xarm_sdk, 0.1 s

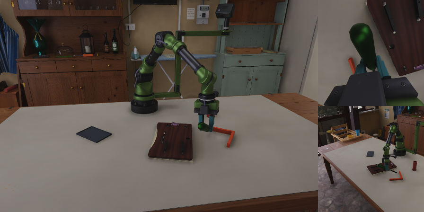R 461 233 81, 5 4 -100, -56 -83 -6, 32. Camera 1257 -93 507, -92 14 -36, 15 99 0
arm.set_servo_cartesian([460.9, 232.6, 81.1, -176.4, -0.9, -33.9])
arm.set_gripper_position(292)

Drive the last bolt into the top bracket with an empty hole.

arm.set_servo_cartesian([459.7, 234.9, 79.6, -176.4, -1.2, -33.8])
arm.set_gripper_position(3)
